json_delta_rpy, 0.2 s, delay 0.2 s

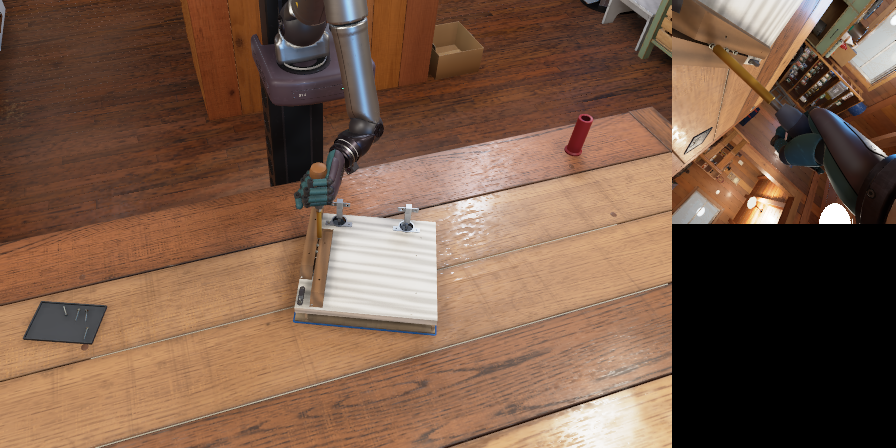R 508 -156 223, -1 -100 -6, 97 1 -23, 0, tips 35 63 103, 20 37 69, 5 35 70, -9 28 70, -21 27 69. Base. Camera 1362 -338 1087, -64 21 -74, 31 95 1

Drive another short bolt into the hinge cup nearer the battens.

{"arm": {"position": {"x": 0.0, "y": 0.4, "z": -1.5}}}
